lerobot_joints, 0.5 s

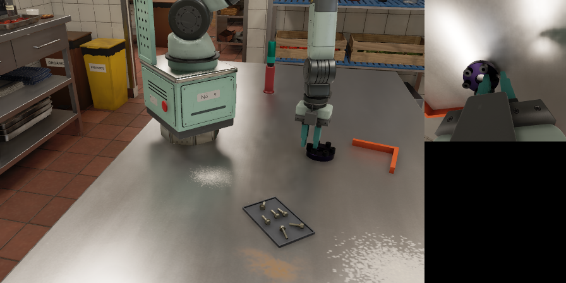R joints 37 53 -14 124 73 12 29, 238 -313 793, 0 0 -100, -54 84 0, 24. Camera -540 -1012 1318, 47 76 -46, 85 -53 0
{"j1.pos": 37.1, "j2.pos": 53.1, "j3.pos": -14.4, "j4.pos": 124.4, "j5.pos": 73.3, "j6.pos": 11.8, "j7.pos": 28.7, "grip.pos": 26}

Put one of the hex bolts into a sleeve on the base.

{"j1.pos": 35.1, "j2.pos": 51.7, "j3.pos": -16.8, "j4.pos": 125.0, "j5.pos": 71.3, "j6.pos": 13.9, "j7.pos": 31.1, "grip.pos": 26}
